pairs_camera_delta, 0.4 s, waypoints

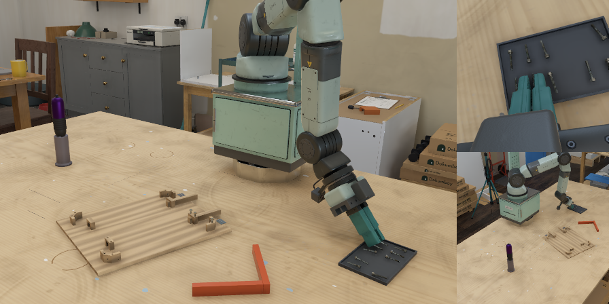R 295 175 937, 46 86 -21, -71 21 -67, 6. Camera 485, 2 -95 -33

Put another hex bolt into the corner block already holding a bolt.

position x=-25 y=-49 z=-12 rotation rx=+5.1 ry=-7.4 rz=+2.8 grip=-6
